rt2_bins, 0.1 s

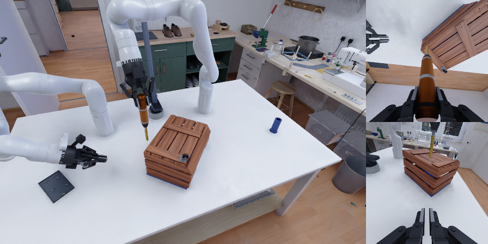R 408 -341 155, 1 86 -51, 99 7 13, 8. L 399 -134 400, 48 6 -87, -14 99 -1, 31. Camera 1016 -216 807, -71 29 -64, 36 93 3

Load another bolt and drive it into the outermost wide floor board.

0 126 112 122 111 124 132 228 122 146 128 128 128 128 252
